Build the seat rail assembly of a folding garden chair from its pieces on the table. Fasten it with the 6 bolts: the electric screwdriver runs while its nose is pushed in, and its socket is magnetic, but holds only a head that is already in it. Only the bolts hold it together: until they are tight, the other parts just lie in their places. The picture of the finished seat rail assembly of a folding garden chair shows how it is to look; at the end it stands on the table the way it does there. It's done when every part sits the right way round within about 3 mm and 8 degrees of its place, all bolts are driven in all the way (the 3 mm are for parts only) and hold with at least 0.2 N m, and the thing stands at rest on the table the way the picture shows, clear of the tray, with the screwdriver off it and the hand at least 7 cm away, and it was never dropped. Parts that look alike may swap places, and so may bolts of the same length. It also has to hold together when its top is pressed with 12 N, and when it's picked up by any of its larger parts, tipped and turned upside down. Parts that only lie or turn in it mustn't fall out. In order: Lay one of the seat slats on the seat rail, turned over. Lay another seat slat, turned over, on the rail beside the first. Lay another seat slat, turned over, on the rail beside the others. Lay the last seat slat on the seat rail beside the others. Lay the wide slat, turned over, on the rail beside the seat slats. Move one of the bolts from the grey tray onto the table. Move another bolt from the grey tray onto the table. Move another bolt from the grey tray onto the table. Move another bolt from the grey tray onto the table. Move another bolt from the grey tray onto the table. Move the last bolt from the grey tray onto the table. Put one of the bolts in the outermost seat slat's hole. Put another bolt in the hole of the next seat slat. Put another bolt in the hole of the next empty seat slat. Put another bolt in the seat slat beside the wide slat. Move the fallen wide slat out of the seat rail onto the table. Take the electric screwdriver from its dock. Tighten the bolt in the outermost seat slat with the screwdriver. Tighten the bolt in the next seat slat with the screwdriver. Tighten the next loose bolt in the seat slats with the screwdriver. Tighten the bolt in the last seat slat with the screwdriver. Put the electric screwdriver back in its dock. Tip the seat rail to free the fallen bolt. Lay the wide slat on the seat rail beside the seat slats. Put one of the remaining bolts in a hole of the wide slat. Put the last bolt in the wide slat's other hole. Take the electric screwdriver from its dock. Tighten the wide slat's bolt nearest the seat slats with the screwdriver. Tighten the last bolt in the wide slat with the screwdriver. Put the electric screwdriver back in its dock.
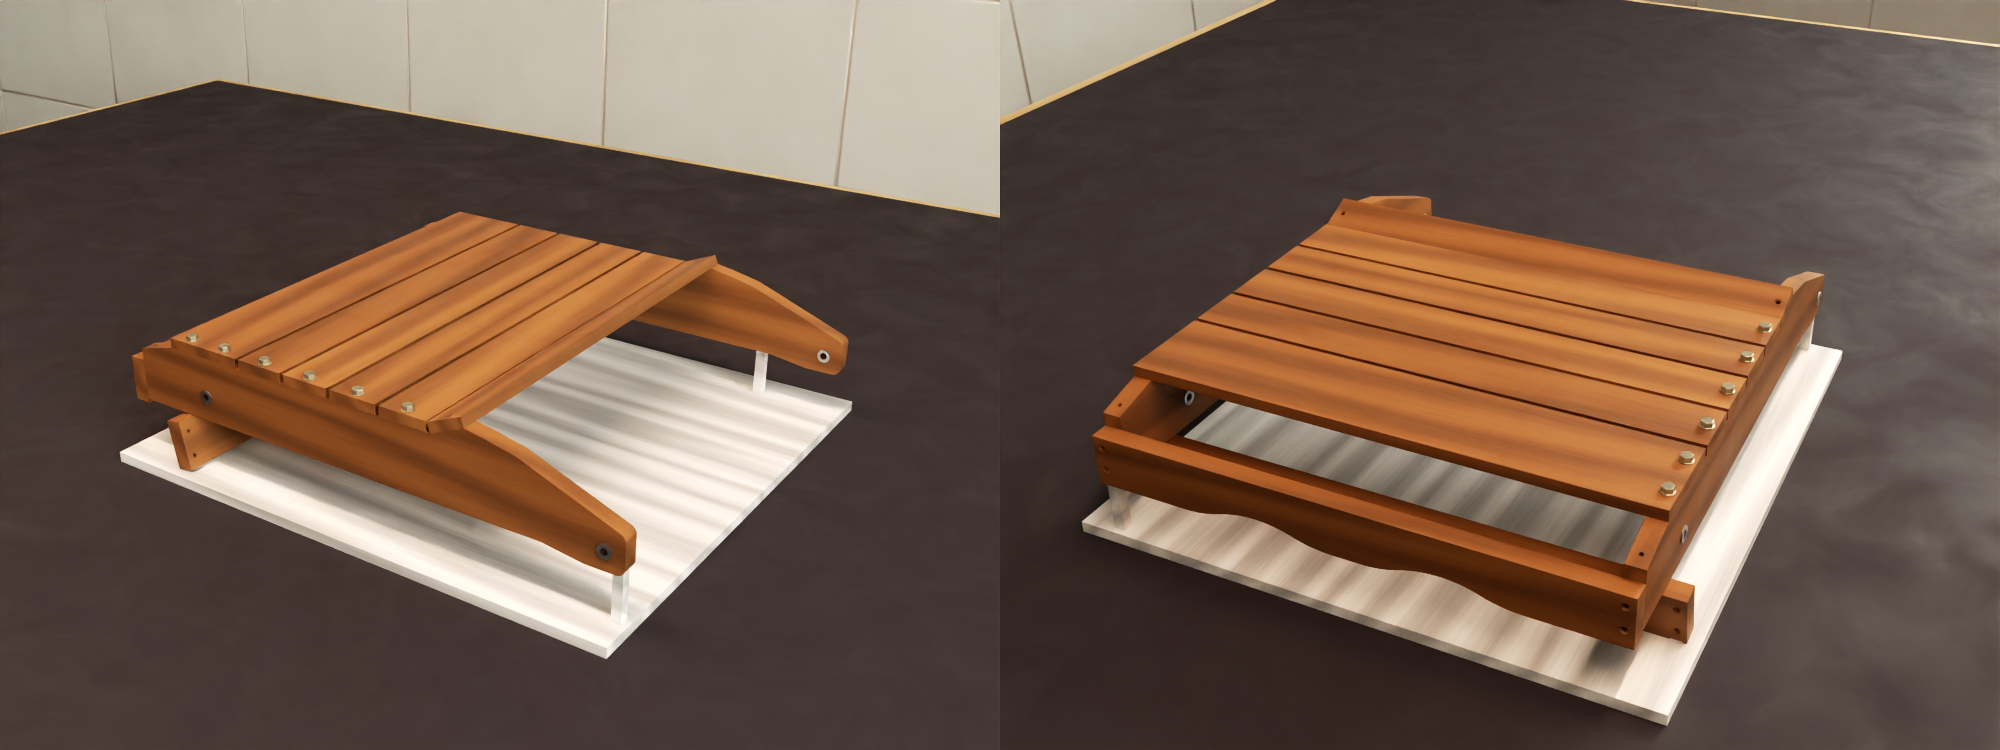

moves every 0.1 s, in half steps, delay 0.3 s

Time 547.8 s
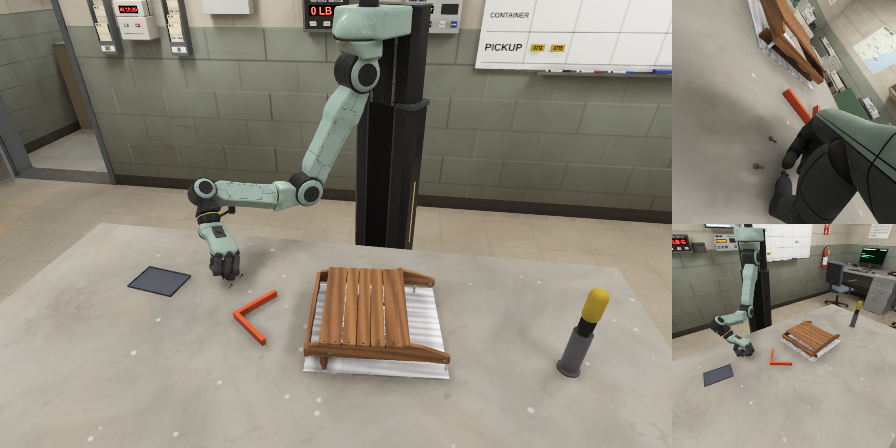C532 R415694486485596476568493427003t522540628i524572631m508552589r487548580e473659562

Rt501501501i500499500
Rt500504500i500495500
Rt500504500
Rt500504500i500495500
Rt500503500i500495500
Rt500503500i500495500
Rt500503500i500496500
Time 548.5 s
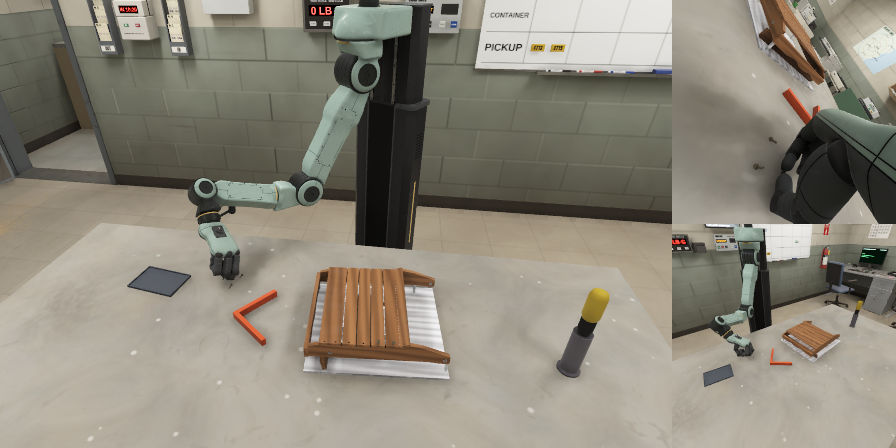C532 R415693487485596476568493427000t522543628i524569631m508552589r487548580e473659562

Rt500499500i500499500
Rt501502498i501497498m500500498r500501498
Rm500500496r500500496
hold
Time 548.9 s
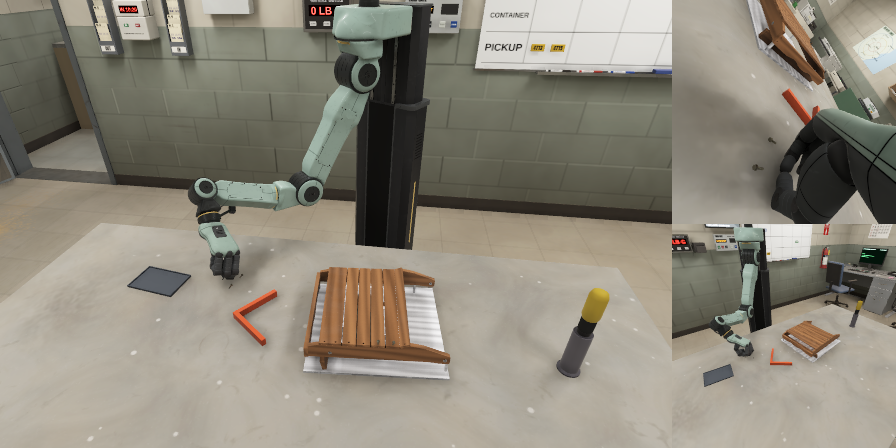C532 R415693486485596476568493427000t522546629i525565631m508552589r487548580e473659562

Ri500497499m500500496r500500496
Rm500500496
Rr500501497
Rm500500498r500501498
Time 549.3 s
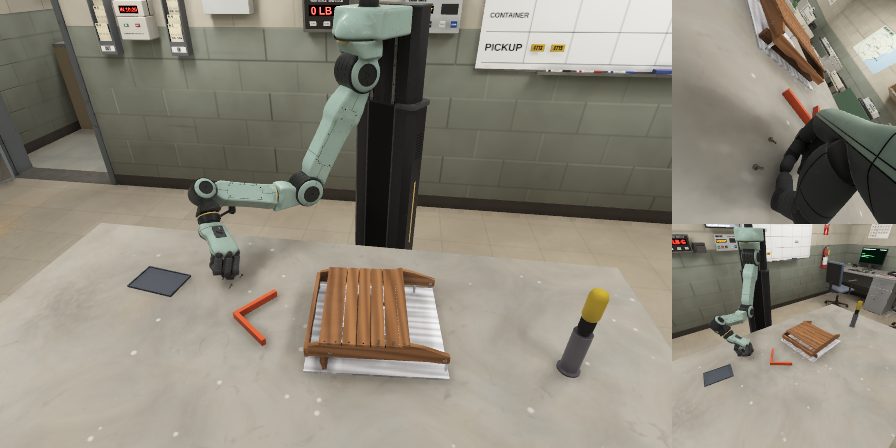C532 R415693486485596476568493427000t522545628i525565630m508553586r487548576e473659562

hold
R497498500
R497496500
R500492500
R500490500
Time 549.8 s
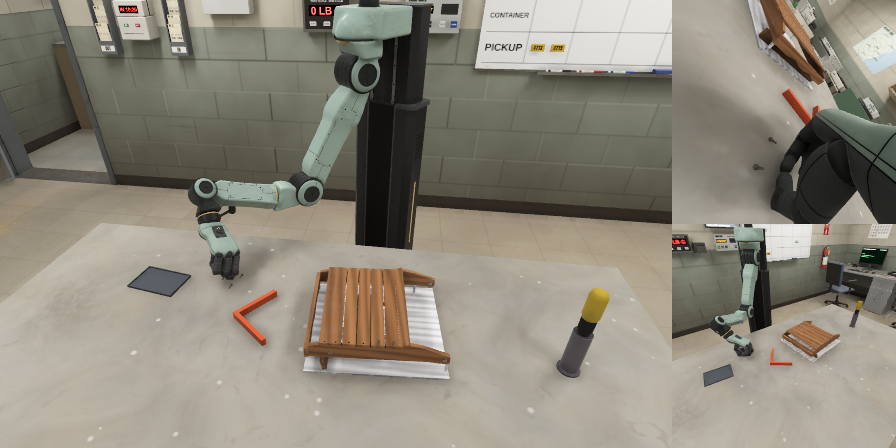C532 R415693486485596476568493427000t522545628i525565630m508553582r487549573e473659562

R500490500t500503499
R502490501
R502492501
R500494500
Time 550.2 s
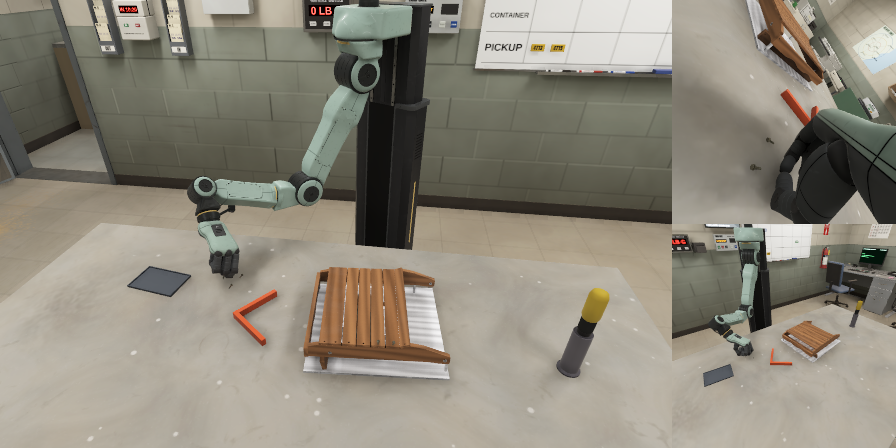C532 R415692487485596476568493427000t522545628i525564630m508553582r487550573e473659562

hold
hold
hold
hold
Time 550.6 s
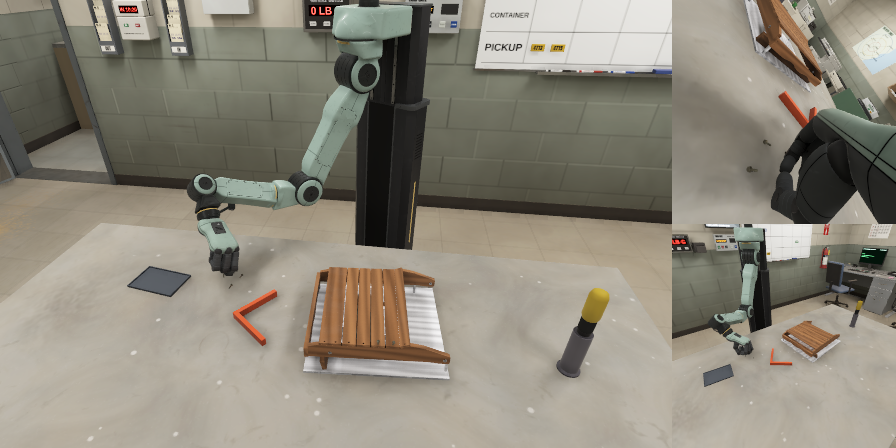C532 R415690487485596476568493427000t522546629i525564630m508553582r487550573e473659562

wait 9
R502496497i500499500
R509484492501502498500
R520466485503504500500t500502499m500500501
R534446473504504501500r500500501
R546436462504506501500
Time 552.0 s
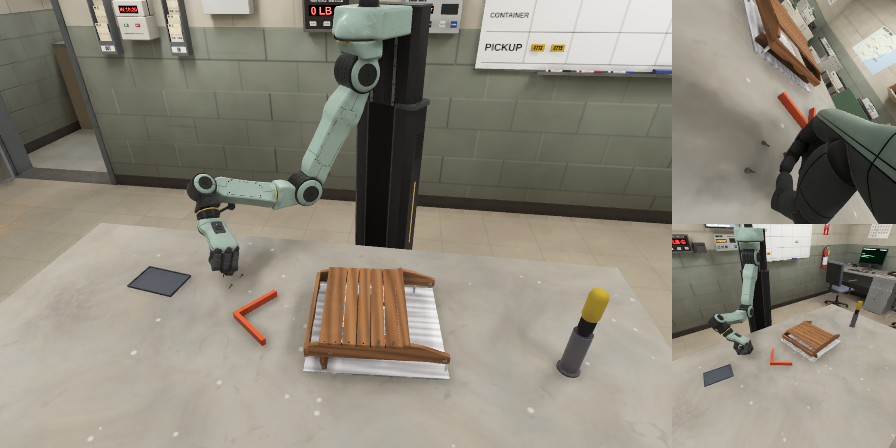C532 R415690486485596476568493427000t522546629i525564631m508553582r487550573e473659561

R552434452506508499500m500500501
R558440447508508499500r500500501
R565448444508508499500m500500501
R570460441508508499500m500500501
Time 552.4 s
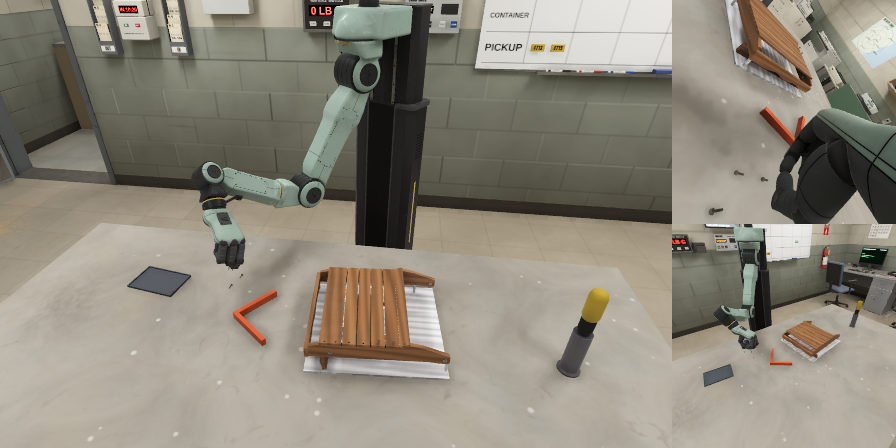C532 R422679481483597480565495424000t522546628i525564631m508553582r487550573e474659558

R573474438510508500500r500500501
R572484435510508500500m500500501
R574492433510508500500
R575496435510508500500
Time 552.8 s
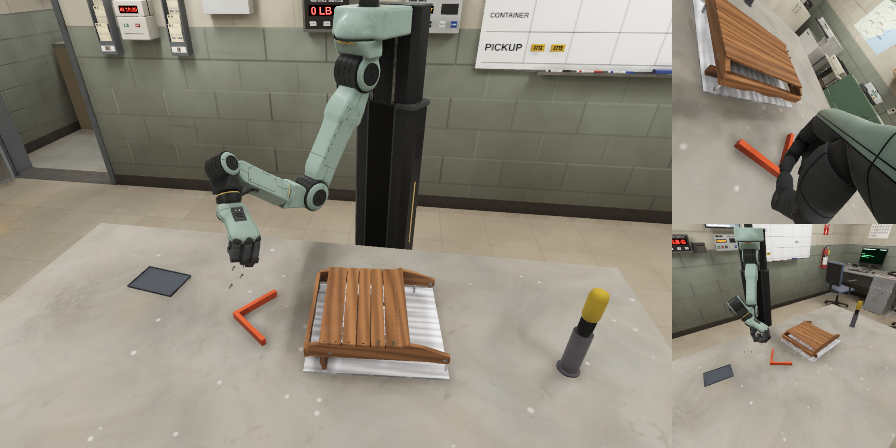C532 R438667467482598489559502420000t522546628i525564631m508552583r487550574e478657549

R577498433508508499500
R574498433508508499500
R572500432510508500500
R574500433510510500500
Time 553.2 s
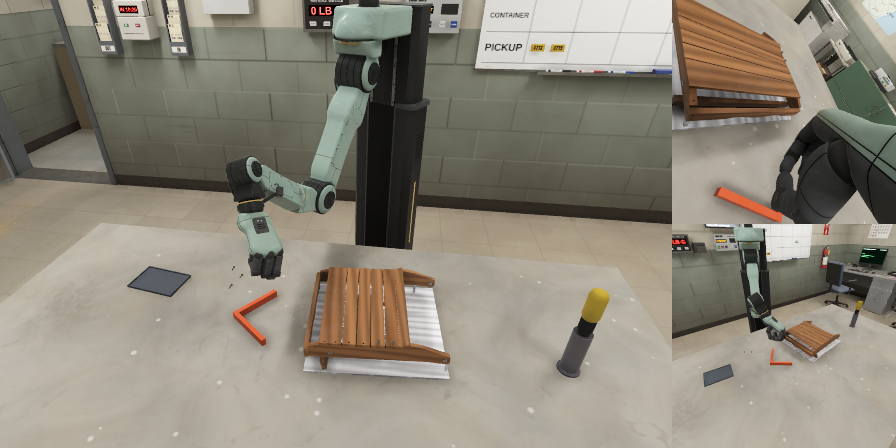C532 R455665453481598499554509416000t522546628i525564631m508552584r487550575e484654539

R575500435510510500500
R575500435508508499500
R575498435507508501500
R574500436509508502500
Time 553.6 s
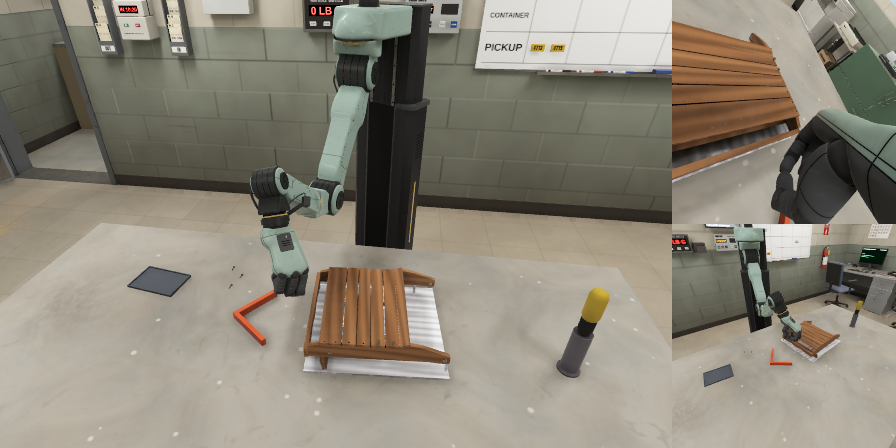C532 R469665440482598508548516414000t522546628i525564631m508552584r487550575e491649527

R574502433510510500500
R574502433508510499500
R574504433507508501500
R570508438507508501500
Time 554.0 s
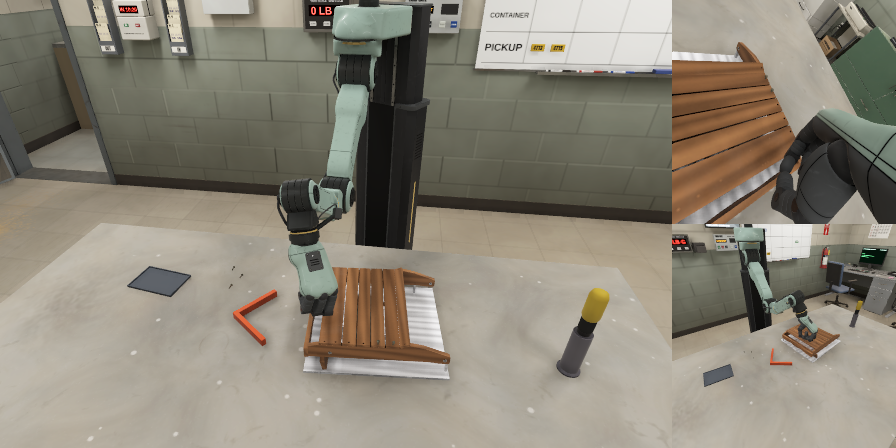C532 R488666424482597519541525412000t522546628i525564631m508552584r487550575e499642516

R562508445506508499500
R548506456504506501500
R532504469502504501500
R518502484
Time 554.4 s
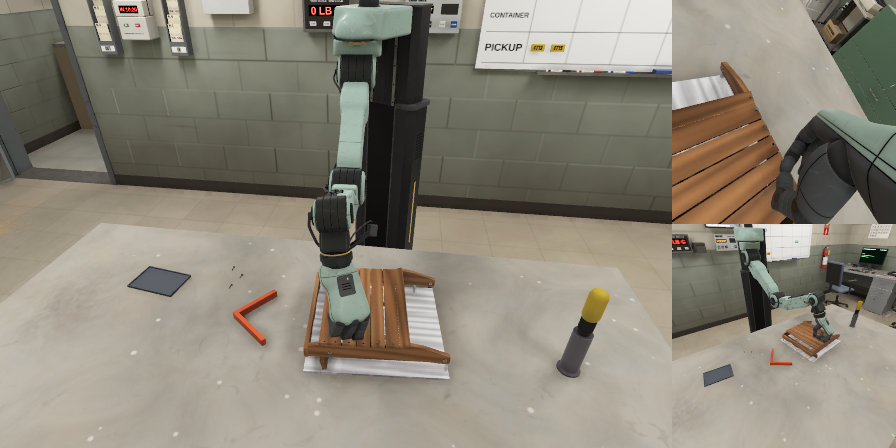C532 R504667410483595528535532412000t522546628i525564631m508552584r487550575e508629504

R505500494
R498500499498500499500
hold
R500500500
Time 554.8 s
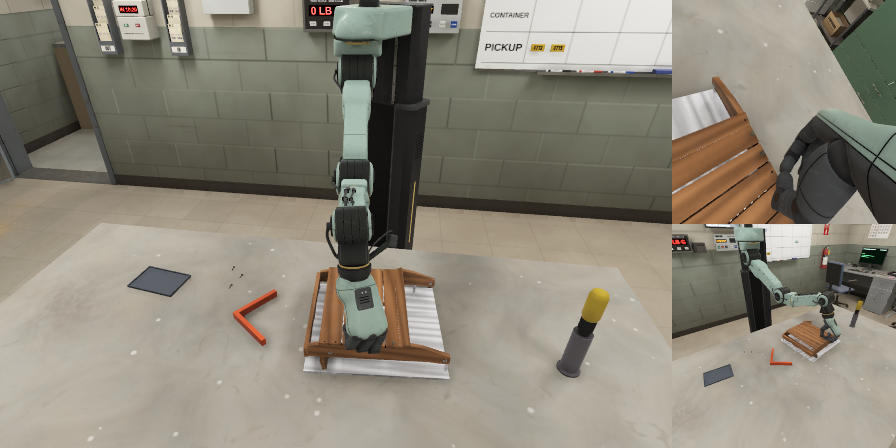C532 R511668405483594530533534412000t522546628i525564631m508552584r487550575e512620498

hold
hold
hold
hold
hold
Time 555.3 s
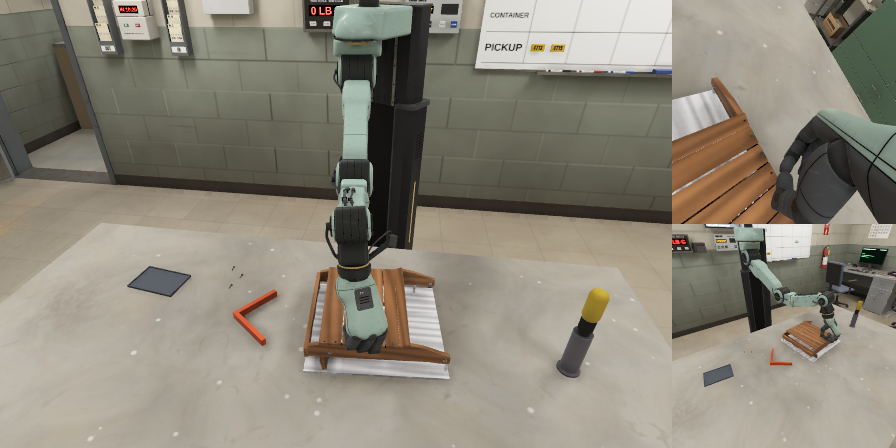C532 R511668405484594530533533412000t522546628i525564631m508552584r487550575e512620498

hold
hold
Rt501501500
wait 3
Rt500502499
hold
hold
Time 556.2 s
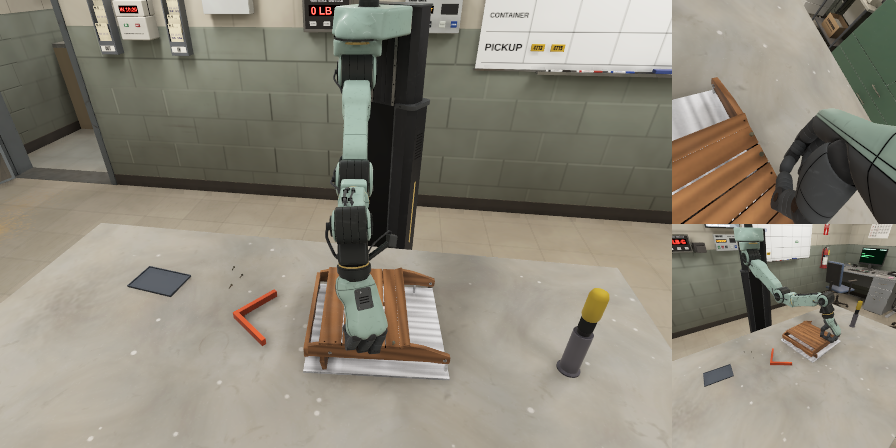C532 R511668405484594530533533412000t522546629i525564631m508552584r487550575e512620498

hold
hold
hold
hold
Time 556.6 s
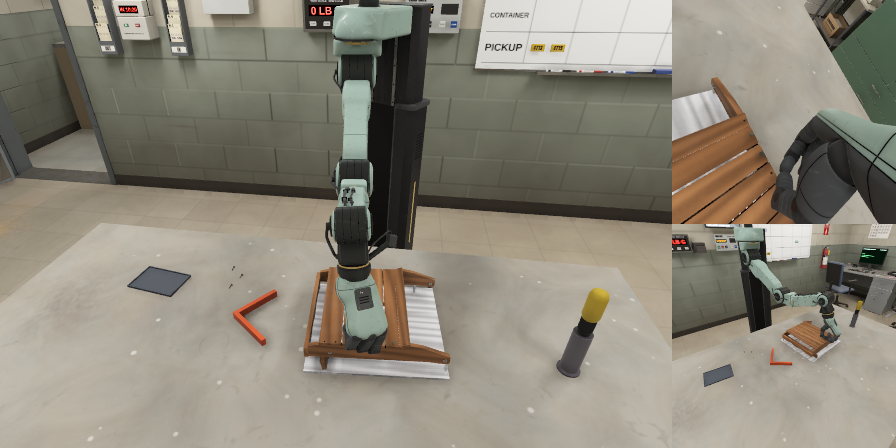C532 R511668405484594530533534412000t522546629i525564631m508552584r487550575e512620498

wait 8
R503502502
R507506503
R510508503
R509508502
R506508502
R503508502
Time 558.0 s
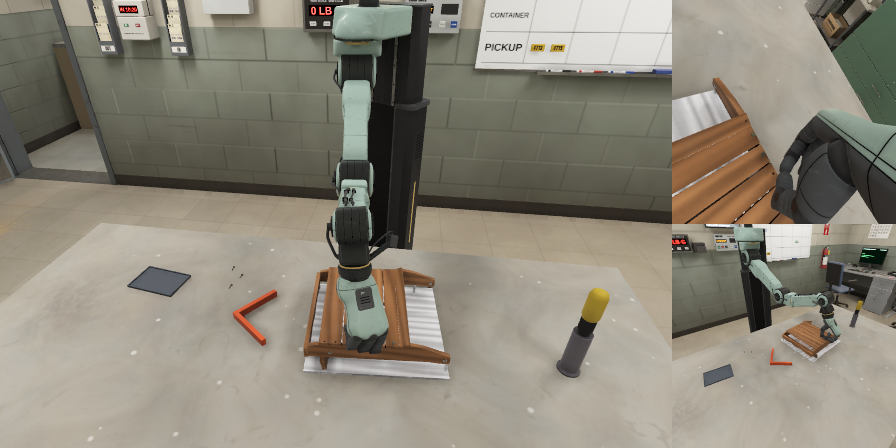C532 R511668405484594530533533412000t522546629i525564631m508552584r487550575e513621498

R500506500i500498499
hold
R500500500
hold
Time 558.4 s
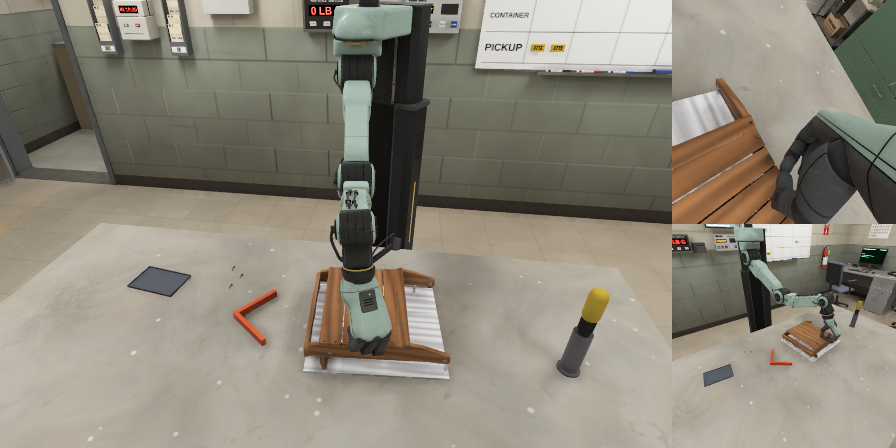C532 R513670405484594530533534412000t522546629i525564631m508552584r487550575e513622499

hold
hold
R500504500
R502508501
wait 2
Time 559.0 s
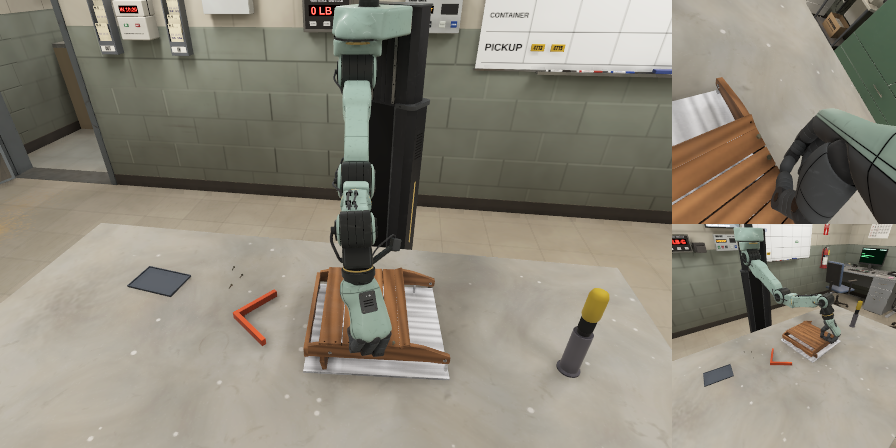C532 R513671405484594530533534412000t522546629i525564631m508552584r487550575e513622499

hold
hold
hold
R499496502
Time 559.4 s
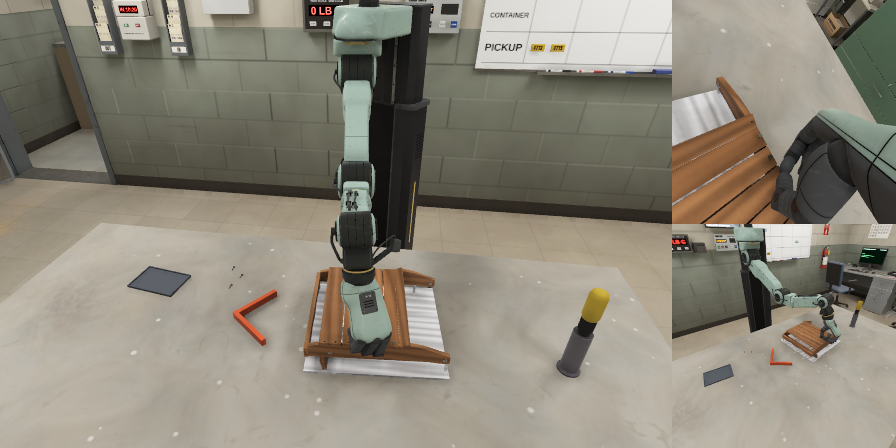C532 R513671405484594530533533412000t522546629i525563631m509552584r487550575e513622499

R499492502
R498494499
R498496499
hold
